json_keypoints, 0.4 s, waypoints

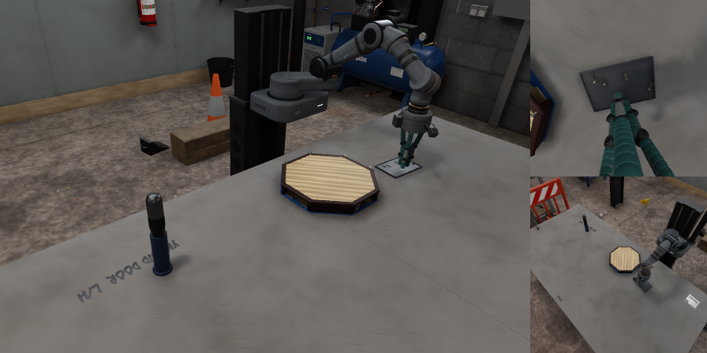R 586 90 32, -1 0 -100, -41 91 0, 11. Base. Camera 1182 -1118 715, -63 58 -52, 66 75 4
{"arm": {"points": [586.7, 90.7, 152.4, 592.2, 75.9, 32.4, 579.4, 104.4, 32.4]}, "base": [0.0, 0.0, 0.000]}

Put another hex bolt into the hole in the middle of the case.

{"arm": {"points": [571.0, 91.0, 154.4, 576.6, 76.3, 34.4, 563.8, 104.8, 34.4]}}
